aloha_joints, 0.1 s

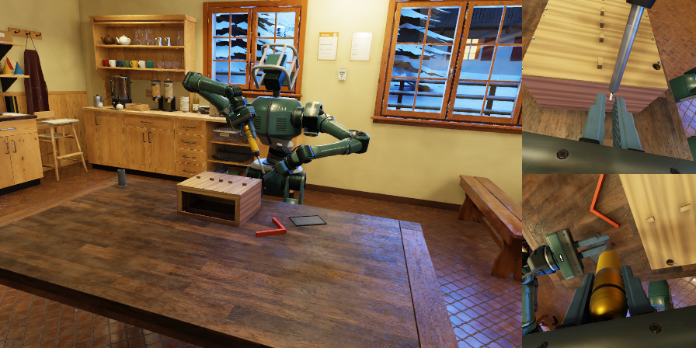R joints 125 28 -109 104 -54 56 79, 426 6 1129, 7 44 -89, -20 -87 -45, 31. L joints 71 51 -82 97 -53 59 -72, 443 97 964, -14 -79 -60, -98 17 1, 10. Torso joints 414. Base. Camera 1799 502 1369, -92 -29 -27, -32 95 5
[1.231, 0.896, -1.425, 1.689, -0.923, 1.034, -1.249, 0.09, 2.182, 0.489, -1.905, 1.815, -0.947, 0.982, 1.373, 0.28, 0.414, 0.000, 0.000, 0.000]

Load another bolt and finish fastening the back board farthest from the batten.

[1.231, 0.896, -1.425, 1.690, -0.923, 1.033, -1.249, 0.09, 2.195, 0.508, -1.893, 1.814, -0.932, 1.005, 1.363, 0.00, 0.414, 0.000, 0.000, 0.000]
